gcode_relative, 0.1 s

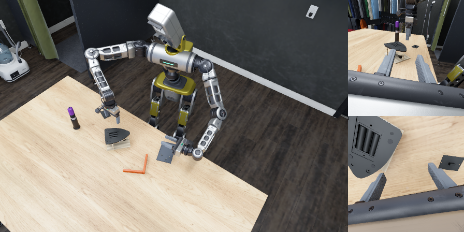R 421 -259 884, 1 0 -100, -27 -96 0, 90. L 485 133 938, -10 -99 0, -98 10 -14, 44. Base. Camera 1326 433 2222, -62 -19 -76, -35 94 5

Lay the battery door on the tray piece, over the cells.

T1 G91 G1 X-12.0 Y-16.7 Z-4.9 A0.0 B-0.1 C8.9 S86.0
